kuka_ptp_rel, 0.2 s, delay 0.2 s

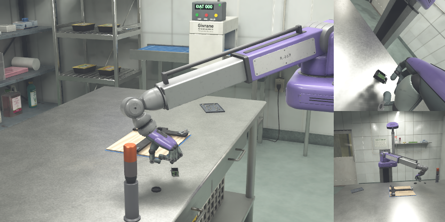R joints -45 76 280 13 -108 -157, 487 467 40, 4 1 -100, -93 -38 -4, 13, tips 17 26 104, 17 70 105, 7 36 87, -9 31 78, -18 32 70. Torso joints 684. Base. Camera -70 1789 652, 37 -89 -28, -92 -38 -1

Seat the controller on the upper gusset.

PTP_REL {A1 -0.09, A2 -1.25, A3 -7.8, A4 -1.08, A5 1.96, A6 -1.15}
GRIP(12.9)
